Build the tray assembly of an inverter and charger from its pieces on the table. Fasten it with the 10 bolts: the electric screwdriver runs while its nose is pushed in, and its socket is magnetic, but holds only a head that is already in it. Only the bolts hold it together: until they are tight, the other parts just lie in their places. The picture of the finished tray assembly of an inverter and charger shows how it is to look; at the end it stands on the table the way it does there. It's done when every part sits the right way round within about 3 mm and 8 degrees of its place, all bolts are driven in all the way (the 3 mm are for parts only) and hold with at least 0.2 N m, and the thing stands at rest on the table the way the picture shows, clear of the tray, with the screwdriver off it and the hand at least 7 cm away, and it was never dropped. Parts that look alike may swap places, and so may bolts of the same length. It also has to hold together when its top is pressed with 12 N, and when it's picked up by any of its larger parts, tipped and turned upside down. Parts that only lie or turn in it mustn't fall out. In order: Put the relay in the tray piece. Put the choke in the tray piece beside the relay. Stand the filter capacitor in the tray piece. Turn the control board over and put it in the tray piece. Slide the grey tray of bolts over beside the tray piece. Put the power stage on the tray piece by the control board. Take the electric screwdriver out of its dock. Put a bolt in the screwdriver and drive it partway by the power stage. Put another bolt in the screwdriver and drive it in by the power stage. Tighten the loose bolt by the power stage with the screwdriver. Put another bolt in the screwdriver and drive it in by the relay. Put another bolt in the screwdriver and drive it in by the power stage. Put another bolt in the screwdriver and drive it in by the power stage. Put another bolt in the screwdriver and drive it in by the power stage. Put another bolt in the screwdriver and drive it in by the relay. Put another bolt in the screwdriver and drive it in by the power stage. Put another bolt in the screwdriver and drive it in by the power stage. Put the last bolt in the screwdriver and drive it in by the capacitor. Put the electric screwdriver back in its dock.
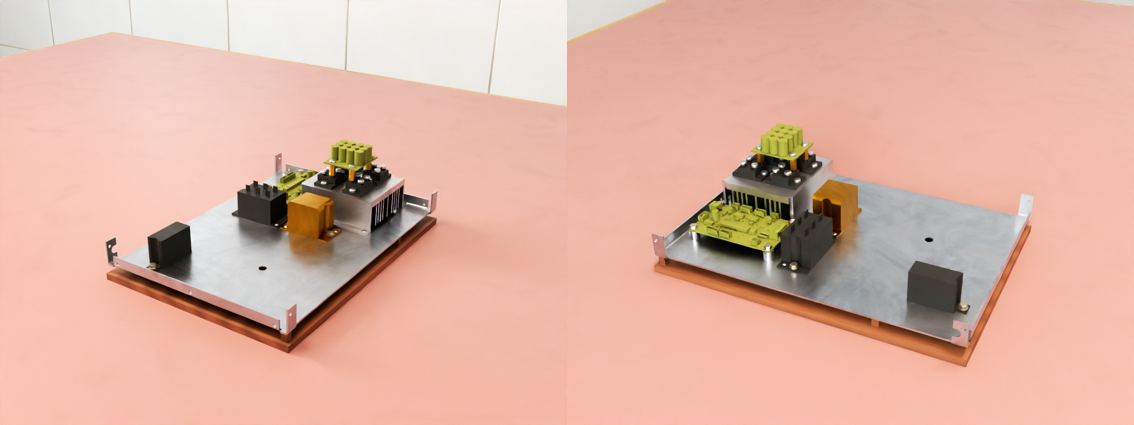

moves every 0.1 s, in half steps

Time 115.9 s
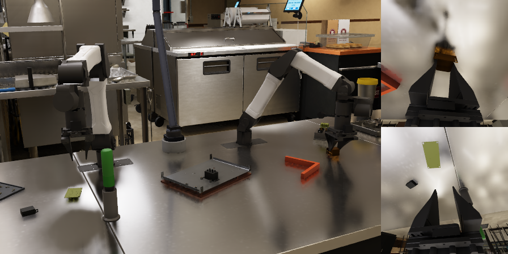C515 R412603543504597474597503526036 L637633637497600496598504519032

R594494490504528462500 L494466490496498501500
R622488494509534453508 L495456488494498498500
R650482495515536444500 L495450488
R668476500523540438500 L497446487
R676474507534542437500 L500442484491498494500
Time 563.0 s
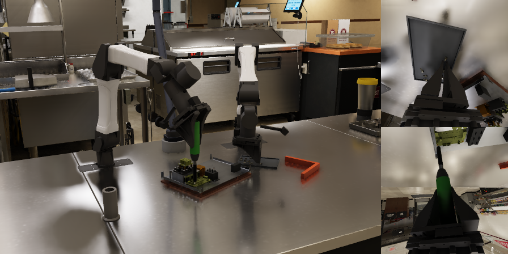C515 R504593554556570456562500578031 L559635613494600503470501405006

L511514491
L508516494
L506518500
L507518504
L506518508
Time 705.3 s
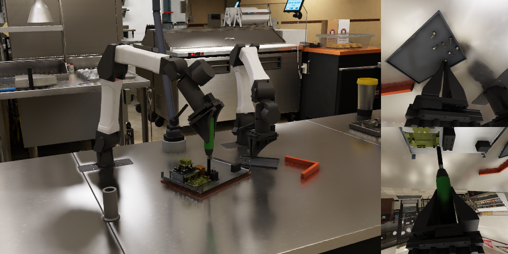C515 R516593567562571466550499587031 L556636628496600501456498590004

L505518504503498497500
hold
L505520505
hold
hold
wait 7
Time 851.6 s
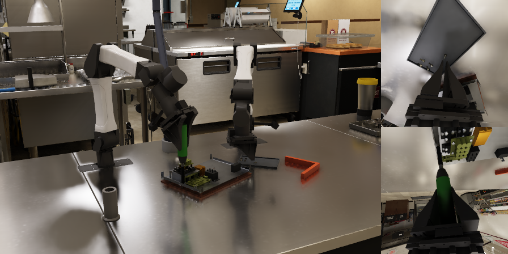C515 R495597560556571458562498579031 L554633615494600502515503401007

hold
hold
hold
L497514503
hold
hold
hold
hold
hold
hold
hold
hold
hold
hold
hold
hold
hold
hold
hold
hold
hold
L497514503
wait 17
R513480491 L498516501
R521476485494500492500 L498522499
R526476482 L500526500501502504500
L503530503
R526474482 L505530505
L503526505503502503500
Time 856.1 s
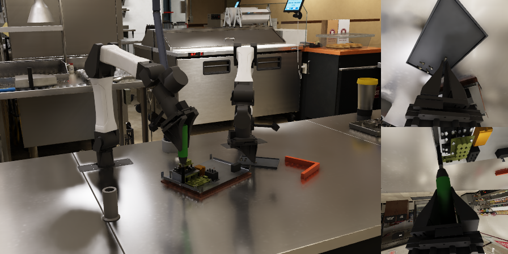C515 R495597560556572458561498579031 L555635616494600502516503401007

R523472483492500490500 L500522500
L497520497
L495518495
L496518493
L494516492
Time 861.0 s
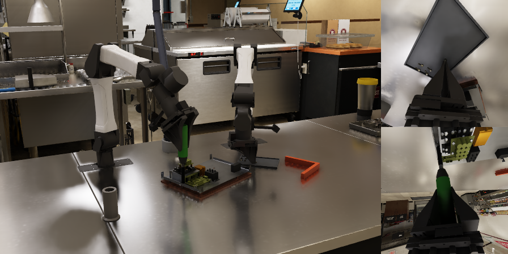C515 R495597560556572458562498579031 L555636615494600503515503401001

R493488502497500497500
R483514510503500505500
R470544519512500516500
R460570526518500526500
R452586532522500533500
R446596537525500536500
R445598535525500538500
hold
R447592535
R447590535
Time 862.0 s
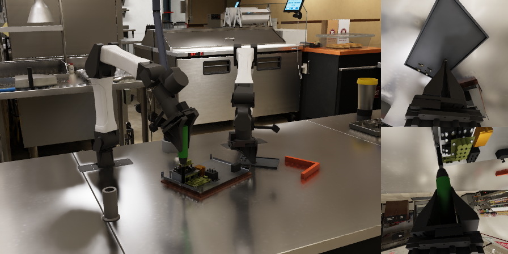C515 R495599560555573459562497579031 L555636615494600503515503401001

R447588533
hold
R447588533
R449586534524500535500
hold
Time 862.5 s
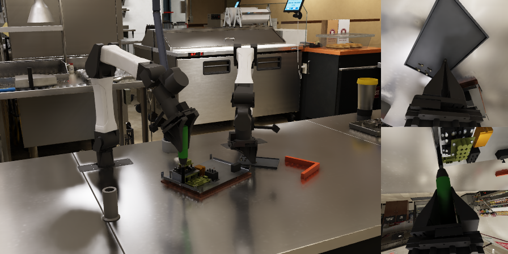C515 R495599560555573459561497579031 L555636615494600503515503401001

R450586532
hold
hold
R452584532
hold
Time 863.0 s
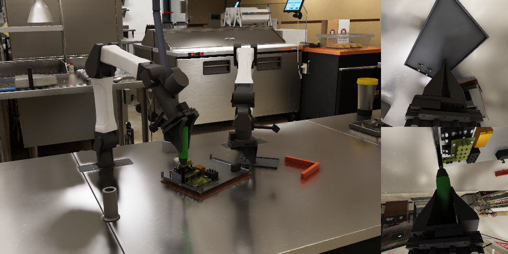C515 R495599560555573460561497579031 L555636615494600503515503401001

hold
hold
R450582530
hold
R452580531
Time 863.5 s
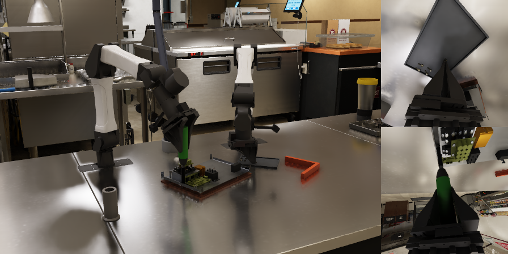C515 R495599560555573460561497579031 L555636615494600503515503401001

R452580531
hold
R454578531522502533500
R455578529
hold
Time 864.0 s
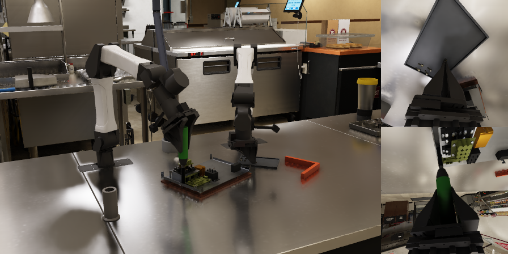C515 R495599560555573460561497579031 L555636615494600503515503401001

hold
hold
hold
R455576527
hold
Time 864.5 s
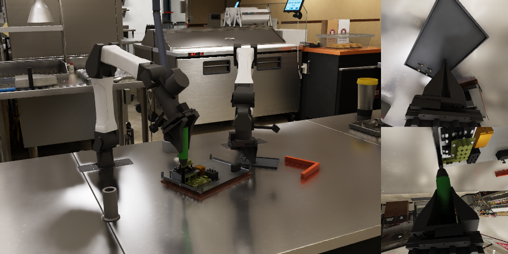C515 R495600560555573460561497579031 L555636615494600503515503401001

hold
hold
hold
hold
hold
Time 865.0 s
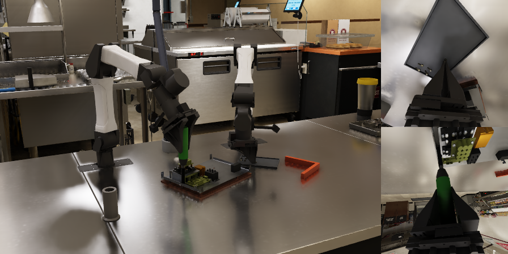C515 R495600560555573460561497579031 L555636615494600503515503401001

hold
hold
hold
hold
hold
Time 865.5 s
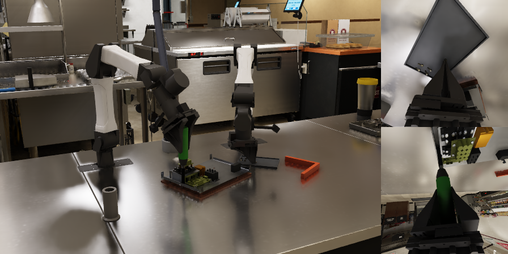C515 R495600560555573460562497579031 L555636615494600503515503401001

R455574527520500532500
hold
hold
hold
hold
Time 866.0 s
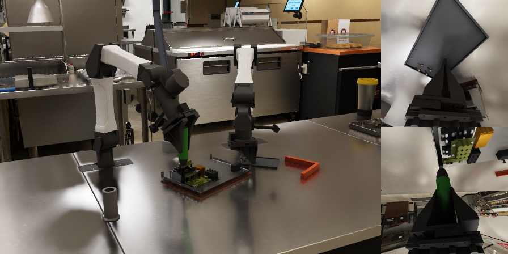C515 R495600560555573460562497579031 L555636615494600503515503401001

hold
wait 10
R465556524516500525500 L493504496501502504500
R477524517506500510500 L493486496499502504500
R492490508497500497500 L495476496497502503500
R505458497490500485500 L495470496
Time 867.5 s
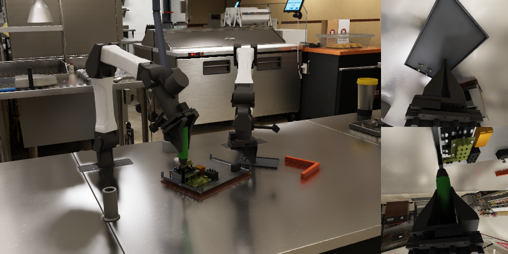C515 R495598560555572459562497579031 L555636615494600503515504401001

R512440493485500479500 L497466497
R517428492482500474500 L497462495
R514422493481500472500 L495460496496496505500
R506422500 L492460500498490508500
R501426502485498477500 L484462506499480512500
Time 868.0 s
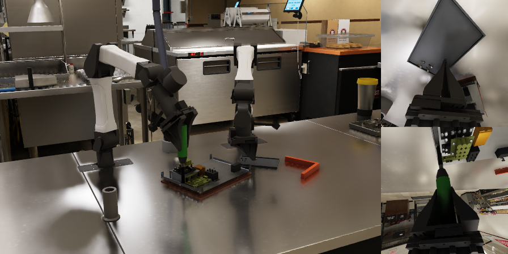C515 R495595560557570457562498579031 L555633615494600503516504401001

R497438503492496485500 L477466515502468517500
R504456507498492493500 L470472535510454523500
R518460517501488498500 L461484560519438530500
R534444528499482498500 L452486576528424535500
R554424539493480496500 L444484582535412539500
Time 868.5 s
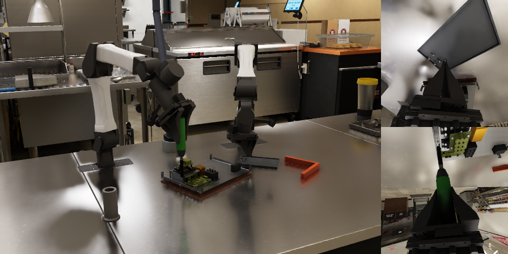C515 R495590562559569458560498580031 L551631621481598506540513409001

R576416564491474494500 L438488589545406539500
R587416586492468490500 L434492590556402538500
R585418600495466488500 L429490584562402538500
R578420608495466488500 L426482575567404537500
R574418617495466488500 L424474564572404538500
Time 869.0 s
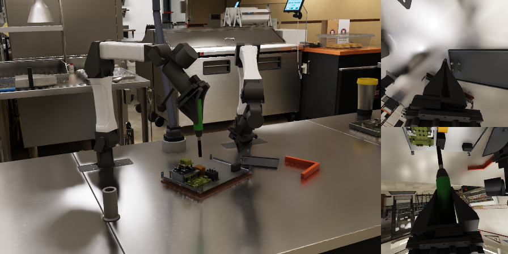C515 R510578580570565470541499591031 L542630632458589515573543447001

R570416625495464488500 L425468554575406537500
R562414629495464486500 L426460544577408536500
R552416630495466486500 L428452534577410536500
R543418632496468484500 L429446524581412537500
R537418632496468482500 L434440513583412537500
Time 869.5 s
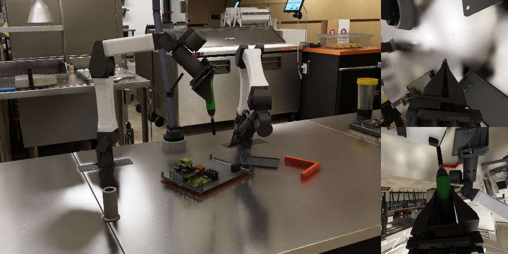C515 R520566606579560489515499599031 L533624637434573518575566505001

R537418624498472479500 L439436502586414536500
R541420609499476473500 L446432492588416536500
R541440586501484475500 L453430481589420539500
R533476561502490484500 L462430471591422539500
R531492538501496488500 L469432462590424541500
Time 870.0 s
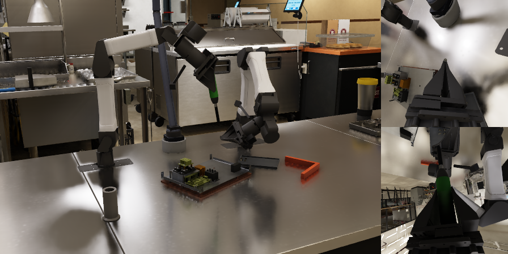C515 R523561625582557502498499600031 L526615635416553511548563561001

R526488518502502486500 L479434457592426542500
R525482507 L486440451594430542500
L497446443596432545500
R522474504 L506456439596436545500
L512462439593440546500
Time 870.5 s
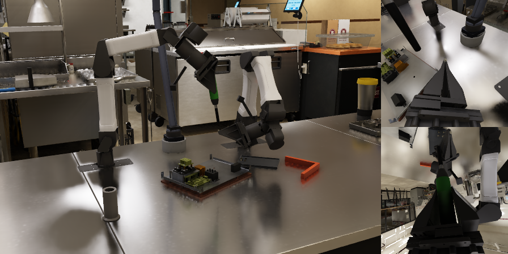C515 R523562626582557502498499600031 L525608627405532498508531595001

L515468444586448542500
L515472452572456538500
L508472463556468530500
L498466477535478522500
L493468488523486515500
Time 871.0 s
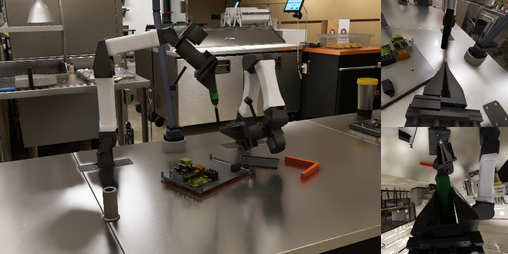C515 R523562627582557502498499600031 L526604621403519487487500599001

L491472494514492510500
hold
hold
L497488497503496503500
L501492496499498502500
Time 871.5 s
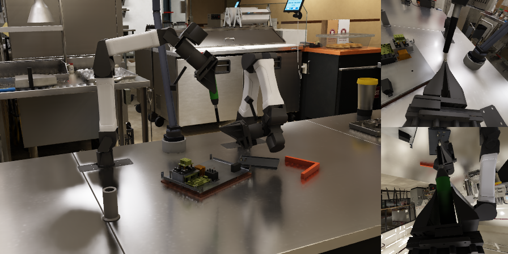C515 R523562627582557502498499600031 L526603620403518486485496599001

L502494494496498501500
hold
hold
hold
hold
hold
hold
hold
hold
hold
hold
hold
hold
hold
hold
hold
hold
hold
hold
R522472502
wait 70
R524472502
hold
R526476505503504482500
R523478506
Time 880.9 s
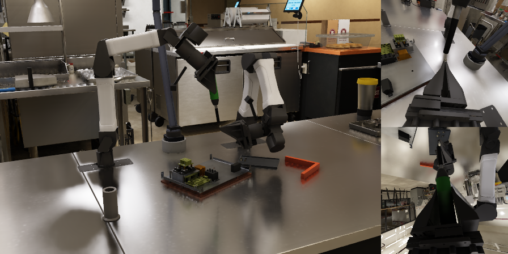C515 R524563627582557502498499600031 L526603620403518486485497599001

R523482508
R520480510
R521476508
R521470506
R524468504
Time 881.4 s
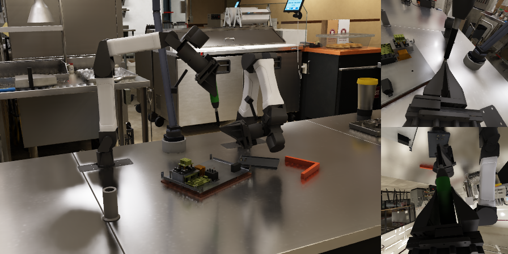C515 R524566628581558502498499600031 L526603620403518486485497599001

R524466502
R526466503
R529466502
R529468502
R531468502
R533470501
R535470501
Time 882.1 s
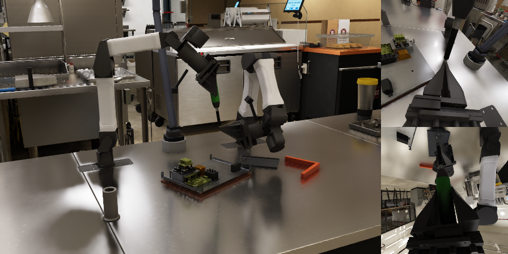C515 R525565628582557502498499600031 L526603620403518486485497599001

R537470502
R537470502
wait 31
R524482502502502492500 L502488494
R508510502504500509500 L503474490493494504500
R503520503505498518500 L503468488
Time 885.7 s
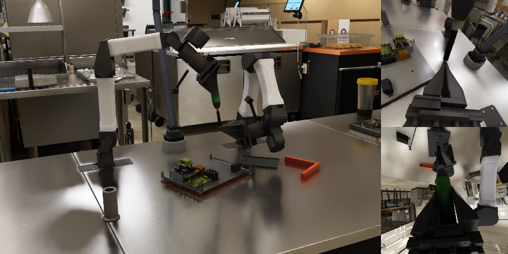C515 R525566628582558502498499600031 L526603620403518486485497599001

R510520501505498520500
R514516502505498520500
R516514500
R512520501502500515500 L504464485494492507500
R504536501500500515500 L503456480493490511500
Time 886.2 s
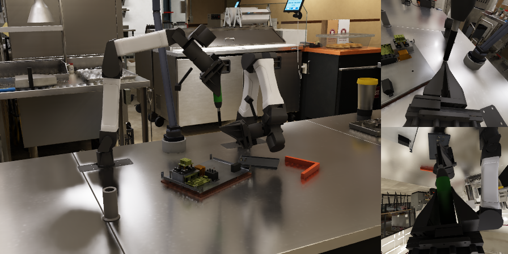C515 R527566627577563503498498600031 L526602620403518486485497599001

R496556501499498520500 L504448476494486513500
R494580500498498529500 L506438471495484517500
R492592500497498532500 L509434467495482519500
R492592500 L509436467
R498568499498500524500 L507450473500484516500
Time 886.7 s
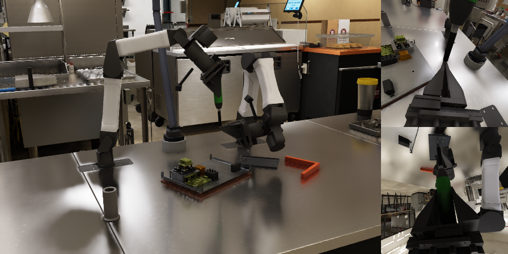C515 R528567628576565504498498600031 L526602620403518486485498599001

R509526498500500508500 L504474485505488514500
R516500496501500498500 L502490492509492511500
R519484497500500494500 L501498496510494509500
R521482499500500492500 L500502500511496507500
R521482499
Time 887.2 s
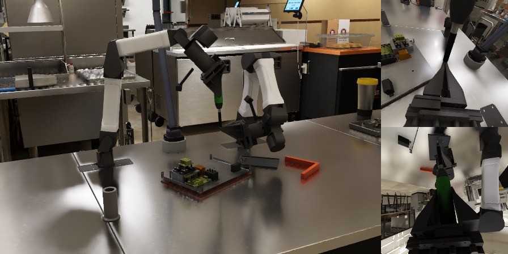C515 R528567627577564503498498600031 L526603620403519486485497599001

hold
hold
hold
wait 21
L498496499506496508514
L498496499506496508508
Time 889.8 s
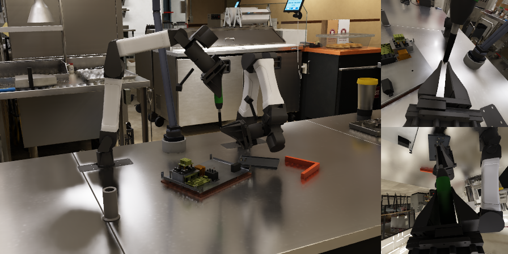C515 R528567627576564503498498600031 L526603620403519486485497599015

R519480499
L500498500
R516474500 L500498500507498506500
R506466500503500488500 L505506505502502499500
R496452499 L508516510496510493500
R488436492500496484500 L508532523486520482500
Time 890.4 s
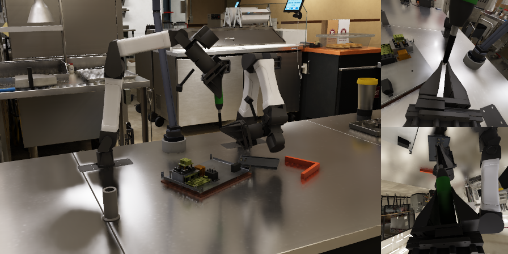C515 R528567628576565503497498600031 L526603621403519486485498599010

R479420484499494481500 L510548532478530473500
R478418482 L509550534476530473500
R480418482499496479500
hold
hold
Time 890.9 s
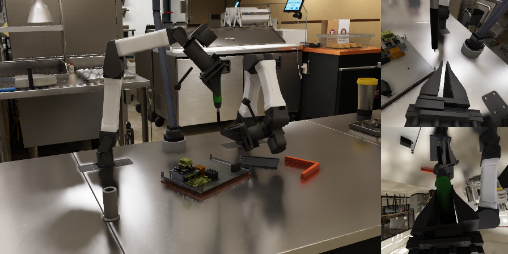C515 R527565626576564504497498600031 L527608625404527495497507600009

hold
R492438498 L506514502493506494500
R490450477498498485500 L504528516474524481500
R485466448497500489500 L503546536450548462500
R490472408495506486500 L507568550428572445500
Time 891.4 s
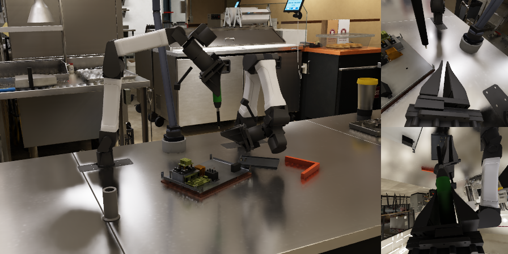C515 R526565622577564503497499600031 L526610627406533502507514599009

R497476375492510483500 L518582557413592431500
R492484361492510483500 L538588550405606424500
R490486361491510481500 L559590533401612421500
R485484363491508481500 L583586508404616418500
R477484365489506480500 L599576486405616416500
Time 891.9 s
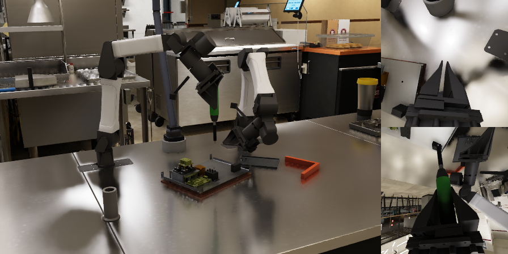C515 R522572595573568491511501599031 L530622635435572524567541562009

R468480367489506480500 L609556457407614417500
R460478371487506480500 L612534431410610418500
R451478375487506480500 L603512410415598423500
R444480379487508480500 L589498400424586430500
R440480384485508479500 L570500418439566444500
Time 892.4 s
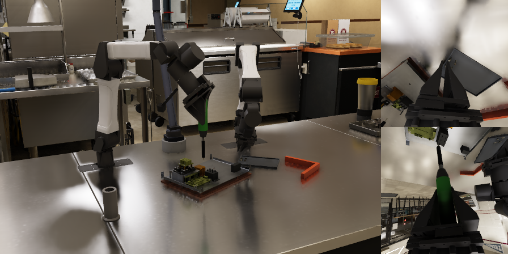C515 R510579569570569482523503597031 L544628627480598509598520496009

R439478390485510479500 L552512446458550457500
R450480410484508481500 L538526475477532471500
R465480432485506479500 L530540498493520479500
R483486462484504481500 L522542510502512486500
R499490489486502482500 L516532509503508490500
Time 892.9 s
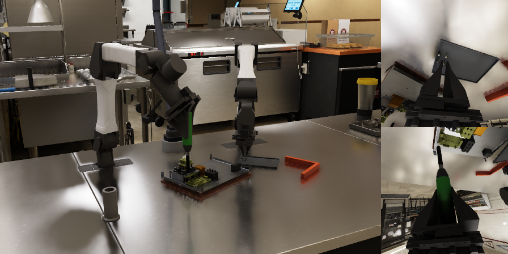C515 R498586555567570475533503594031 L548632625494600501598506480009

R509488505
R514482508486498484500
R517472505
R518464501486498482500
R518458496
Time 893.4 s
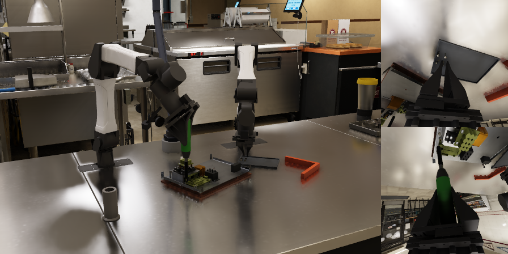C515 R498592557566571476532503595031 L549632624495600501598505479009

hold
hold
hold
hold
hold
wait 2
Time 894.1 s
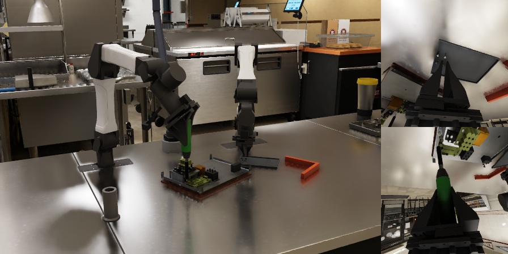C515 R498591557567570476532503595031 L549632624495600501598505479009

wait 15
L508514502
hold
hold
hold
hold
hold
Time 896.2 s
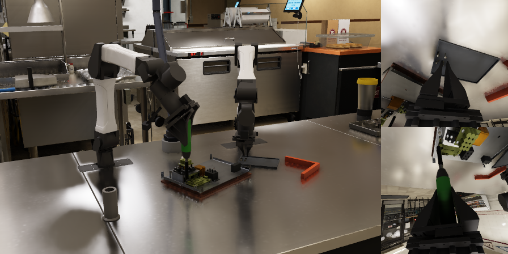C515 R498592557567570476532503595031 L549632624495600501598505479009

hold
hold
hold
hold
hold
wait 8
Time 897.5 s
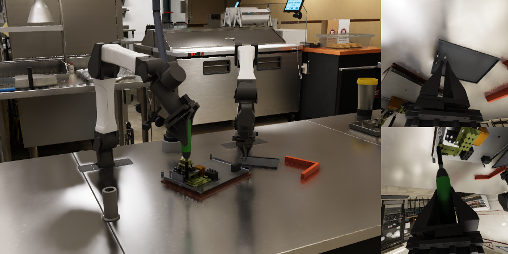C515 R498592557567570476532503595031 L549632624495600501598505479009

hold
hold
hold
hold
hold
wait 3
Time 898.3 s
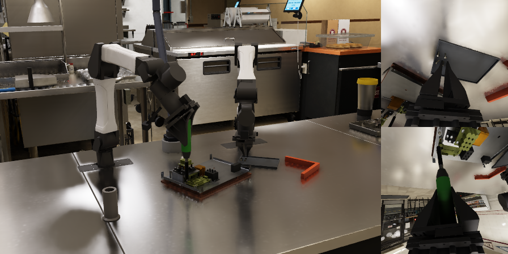C515 R498592557567570476532503595031 L549632624495600501598505479009

hold
hold
hold
hold
hold
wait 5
